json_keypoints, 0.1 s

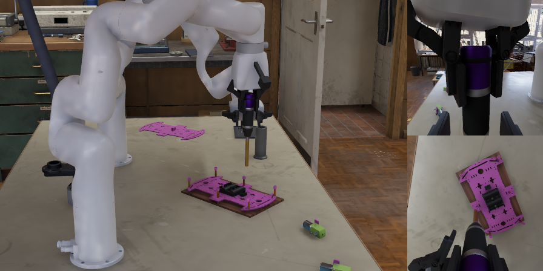R 471 29 271, 0 2 -100, -95 -30 0, 31. L 475 56 216, -11 -99 -1, -99 11 0, 56. Camera 208 -1636 709, 8 95 -30, 100 -8 0
{"right": {"points": [471.7, 25.8, 390.8, 495.8, 36.3, 270.9, 447.0, 20.8, 270.7]}, "left": {"points": [487.4, 175.3, 217.7, 436.8, 60.0, 216.1, 512.7, 51.9, 215.9]}}

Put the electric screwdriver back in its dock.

{"right": {"points": [471.6, 25.7, 391.8, 489.9, 34.4, 271.9, 452.9, 22.6, 271.7]}, "left": {"points": [484.9, 158.7, 218.0, 434.6, 43.3, 216.2, 510.5, 35.5, 215.9]}}
